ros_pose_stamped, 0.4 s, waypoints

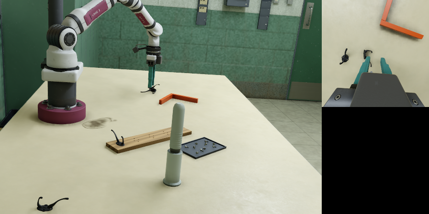R 340 358 811, 0 0 -100, -27 -96 0, 30. Camera 238 -1351 1252, 9 95 -31, 99 -7 8
pose: {position: {x: 0.3399, y: 0.3575, z: 0.8108}, orientation: {x: 0.990, y: -0.138, z: 0.003, w: 0.002}}
gripper: {position: 0.0297}

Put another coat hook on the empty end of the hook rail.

pose: {position: {x: 0.3389, y: 0.3601, z: 0.7902}, orientation: {x: 0.990, y: -0.138, z: 0.003, w: 0.001}}
